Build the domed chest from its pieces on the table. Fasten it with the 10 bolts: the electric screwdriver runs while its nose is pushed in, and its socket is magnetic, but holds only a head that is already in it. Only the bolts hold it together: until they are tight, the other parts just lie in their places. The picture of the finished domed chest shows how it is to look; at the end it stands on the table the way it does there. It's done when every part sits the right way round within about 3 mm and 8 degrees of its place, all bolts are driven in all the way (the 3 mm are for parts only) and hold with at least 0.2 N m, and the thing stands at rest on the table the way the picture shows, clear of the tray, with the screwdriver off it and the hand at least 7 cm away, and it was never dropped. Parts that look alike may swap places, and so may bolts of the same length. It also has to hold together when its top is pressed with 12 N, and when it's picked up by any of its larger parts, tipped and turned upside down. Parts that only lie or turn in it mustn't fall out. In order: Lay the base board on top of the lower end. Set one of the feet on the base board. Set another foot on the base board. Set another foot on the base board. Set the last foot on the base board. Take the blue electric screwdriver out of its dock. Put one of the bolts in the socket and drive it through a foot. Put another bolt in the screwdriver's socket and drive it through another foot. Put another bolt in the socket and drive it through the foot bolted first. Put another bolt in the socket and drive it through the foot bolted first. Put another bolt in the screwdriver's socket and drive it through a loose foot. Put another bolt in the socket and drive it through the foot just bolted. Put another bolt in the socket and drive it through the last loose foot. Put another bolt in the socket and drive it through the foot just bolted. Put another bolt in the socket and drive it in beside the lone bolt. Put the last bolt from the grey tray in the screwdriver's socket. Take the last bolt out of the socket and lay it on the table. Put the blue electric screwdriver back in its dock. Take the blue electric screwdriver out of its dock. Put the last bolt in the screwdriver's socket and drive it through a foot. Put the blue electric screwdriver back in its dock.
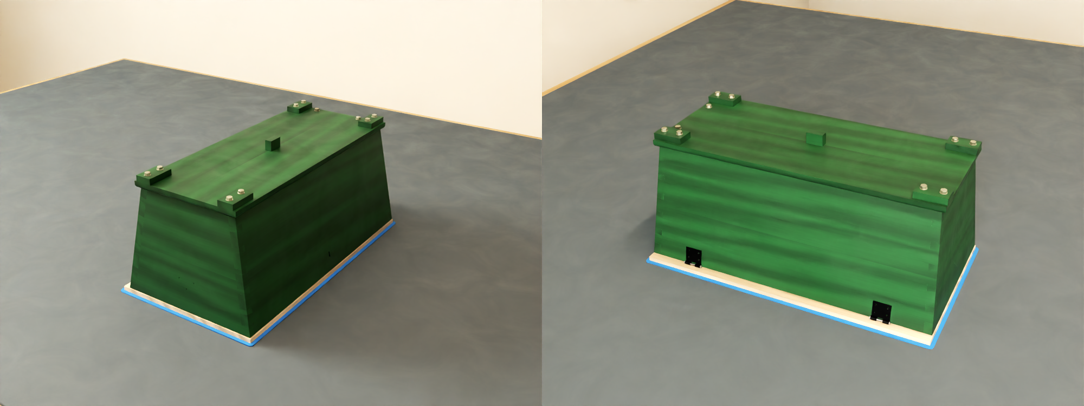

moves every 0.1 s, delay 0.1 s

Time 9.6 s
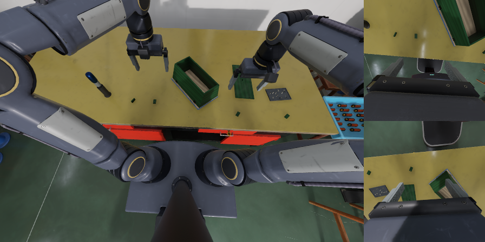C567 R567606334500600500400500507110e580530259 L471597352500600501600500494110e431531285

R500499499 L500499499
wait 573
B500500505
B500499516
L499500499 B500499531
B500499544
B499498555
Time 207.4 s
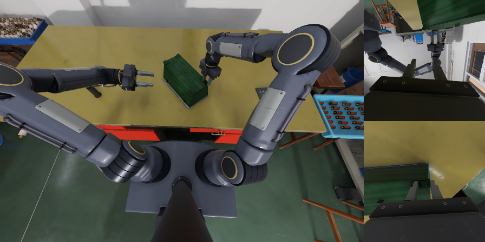C567 R538644371500600500560500420031e570549309 L465616352599516503501477597043e397555292

L447506505527499521500
L446506506526500523500
L447505506525502524500
L447504506524504524500
L445504507523505525500
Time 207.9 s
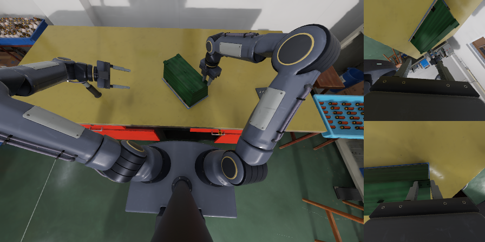C567 R538644371500600500560500420031e570549309 L435619355585549520519437575068e400547280

L444505507522506526500
L444504507520508527500
L443503508518509528500e498501495
L443502507517511528500
L444502506515512529500
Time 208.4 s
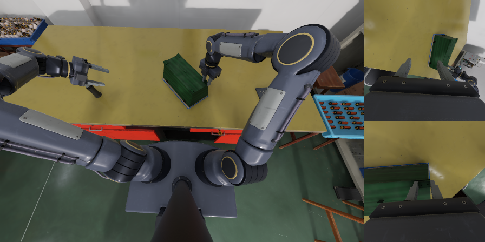C567 R538644371500600500560500420031e570549309 L403621360558574535561433541068e401545276

L444502506513512530500
L443502506511512530500
L443502506509513530500
L445503507507513530500
L455508508505511525500
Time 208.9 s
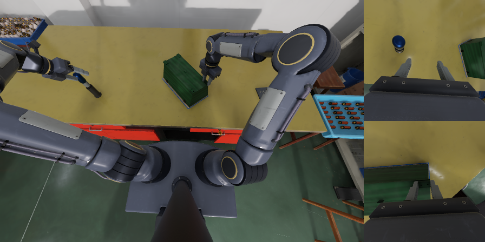C567 R538644371500600500560500420031e570549309 L371622364522587544595471509068e399546276

L466512509503509519500
L481513507502505512500
L494511504
L501506502500500501500
hold
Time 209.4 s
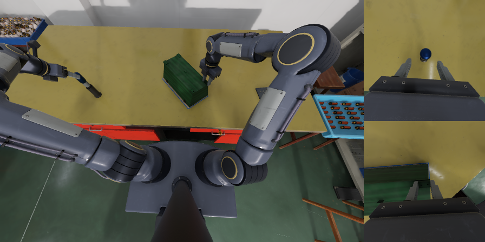C567 R538644371500600500560500420031e570549309 L355628368502588547600501495068e396550279

L501499499
hold
hold
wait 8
L502502501
L502506504
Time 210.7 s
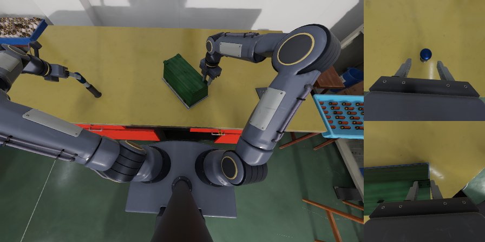C567 R538644371500600500560500420031e570549309 L355628368502588547600501495068e396551280

L503512508
L503518512
L503522513
L501523512
L502521511
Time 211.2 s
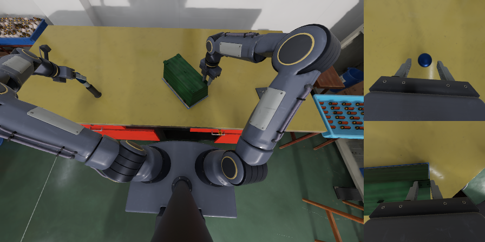C567 R538644371500600500560500420031e570549309 L356637373502588547600501495068e393555284

L502517509
L501510506
L501505503500500501460
L502502501500500500460
L501499499500500500460
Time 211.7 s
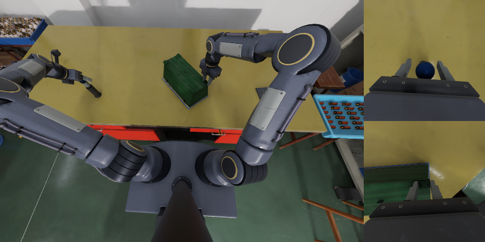C567 R538644371500600500560500420031e570549309 L357645378501588547600501495068e391560289

L500498499501500500460
L501498499501500500460
L501499499500500500464
hold
hold
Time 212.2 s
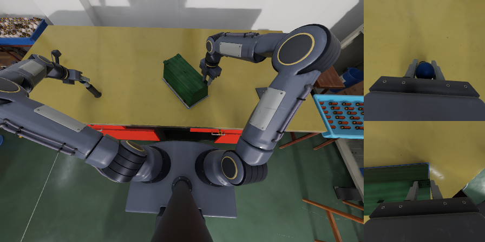C567 R538644371500600500560500420031e570549309 L357645378502588547600501495036e391561289

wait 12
L501498499
L501495499
L501488498
L501477498
L501467498
L501459499
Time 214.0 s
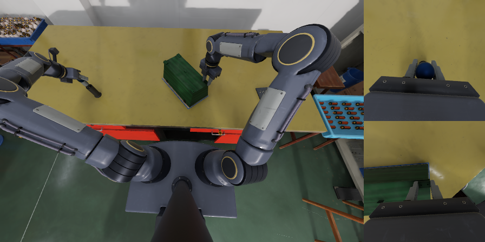C567 R538644371500600500560500420031e570549309 L357641377502588547600501495036e392558288

L502455500e507489494
L504454500
L510458499
L521462499500501500500
L533470498500502500500
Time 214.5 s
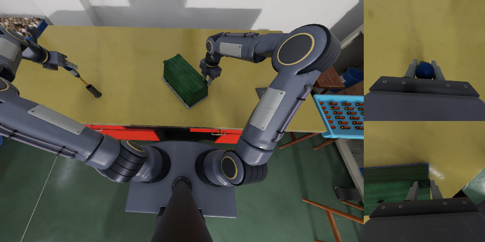C567 R538644371500600500560500420031e570549309 L359619378502588547600501495036e397551285

L545480497500503500500
L552487496500503500500
L553490496500503500500
L554490496500503500500
L553490496500503500500
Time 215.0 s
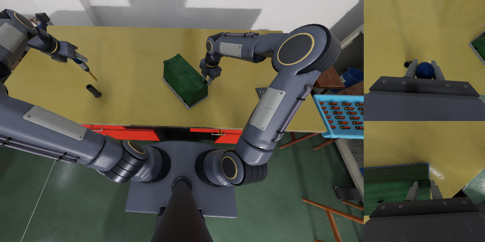C567 R538644371500600500560500420031e570549309 L382609377504588547600501490036e408541278

L553490496500503500500
L552489496500504500500
L551488496500504500500
L551489496500503500500
L552490496500503500500
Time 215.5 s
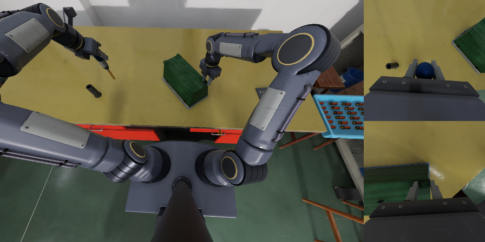C567 R538644371500600500560500420031e570549309 L410604375506588547599501484036e416535272

L551490496500503500500
L554489496500503499500
L554489496500503499500
L553490496500503500500
L553489497500503500500
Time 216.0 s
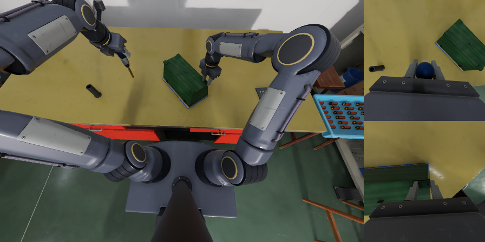C567 R538644371500600500560500420031e569549309 L439599374509588546598501479036e420533271

L553488496500503500500
L552488495500504500500e501503517
L551488496500504499500
L550488496500503499500
L549488496501503500500
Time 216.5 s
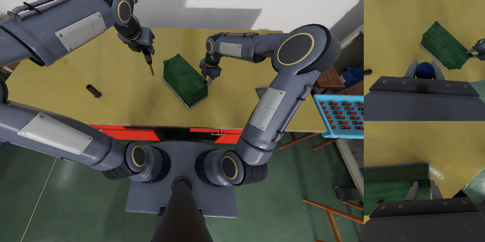C567 R538644371500600500560500420031e569549309 L468593372512588545596500473036e421534279

L543490498501502500500
L534493498500502499500
L522496498
L511498498500501500500
L504498499
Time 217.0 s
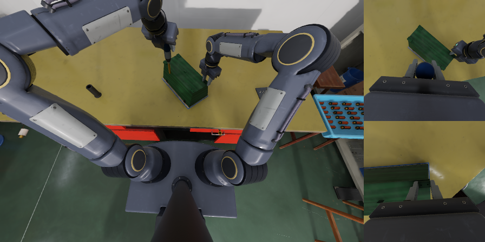C567 R537644371500600500560500420031e569549309 L488590371515588545595500469036e426535288

hold
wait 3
R500500499500500500515
R500500499500500500510
hold
hold
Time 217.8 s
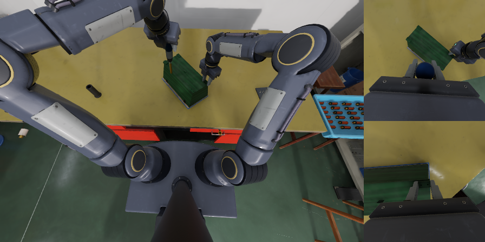C567 R537644371500600500560500420033e569549309 L489589371515588545595500469036e426535289

hold
R500495499
R500490499
R500483499
R500478499
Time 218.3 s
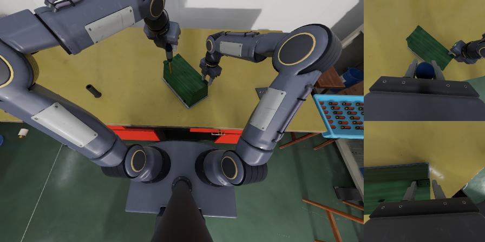C567 R538642371500600500560500420041e569548308 L489589371515588545595500469036e426535289

R499480499
R499485499
R500492499
hold
R500499499
